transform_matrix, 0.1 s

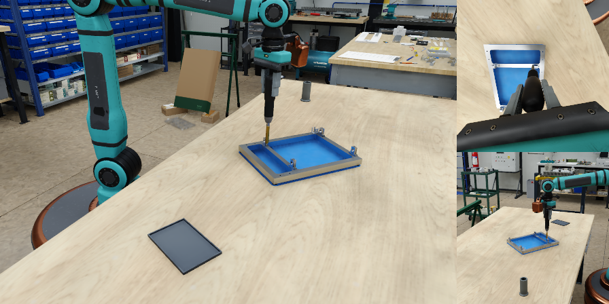R 602 76 214, 0 -1 -100, -83 56 0, 35. Base. Camera 826 -944 518, -30 85 -44, 94 33 0
matrix: -0.561 -0.828 -0.004 0.602 -0.828 0.561 -0.008 0.076 0.009 -0.001 -1.000 0.214; gripper: 0.035
base: 0.000 0.000 0.000

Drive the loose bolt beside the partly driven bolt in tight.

matrix: -0.560 -0.828 -0.004 0.603 -0.828 0.560 -0.008 0.076 0.009 -0.001 -1.000 0.212; gripper: 0.000
